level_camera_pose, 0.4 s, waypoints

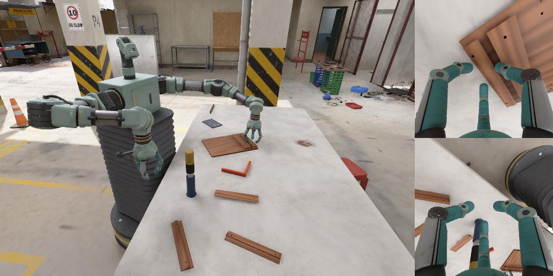R -239 532 705, 0 100 0, 2 0 100, 39, tips 0 -28 146, 24 14 147, -24 14 146. L 292 666 1238, 0 100 2, -95 0 -30, 45, tips 0 31 147, 26 -16 147, -26 -15 146. Base. Camera 702, 0 47 88, 100 0 0
R440633426500600500502500600039t500500500i500500500m500500500 L573666560500600502405500470045t500500500i500500500m500500500 B500500500

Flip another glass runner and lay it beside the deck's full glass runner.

Rt500501500 L571653564500600502405501470045
